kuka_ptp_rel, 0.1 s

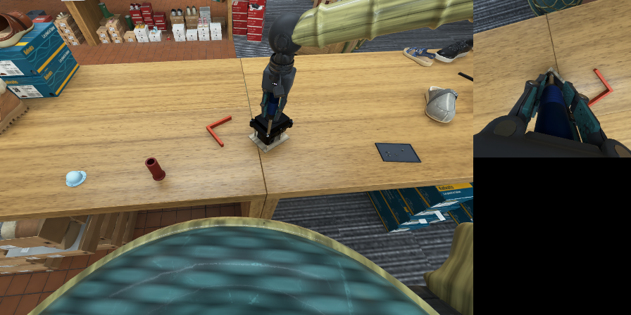R joints 127 35 56 117 -68 -68 -90, 638 -86 221, 2 0 -100, 36 93 1, 32. Torso joints 575. Base. Camera 122 3 654, 59 3 -81, 6 -100 0

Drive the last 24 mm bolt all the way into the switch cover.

PTP_REL {A1 0.10, A2 0.05, A3 0.03, A4 0.02, A5 0.08, A6 -0.06, A7 -0.04}
GRIP(0.0)
